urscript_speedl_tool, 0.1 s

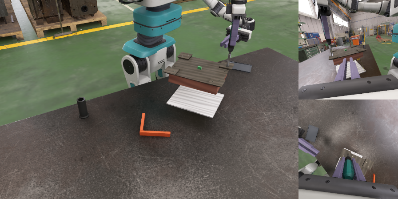R 368 479 1087, 4 100 -1, -21 0 -98, 27. L 392 582 1276, -69 14 -71, -72 0 69, 13. Base. Camera 802, 0 59 81, 100 0 0

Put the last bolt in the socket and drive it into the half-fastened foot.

speedl(in_tool([0.001, -0.001, 0.000, -0.13, -0.05, 2.02]), a=5) # right
rq_move(255) # right
speedl(in_tool([0.000, 0.000, 0.000, 0.00, 0.00, 0.00]), a=5) # left
rq_move(230) # left
set_base([0.000, 0.000, 0.00])
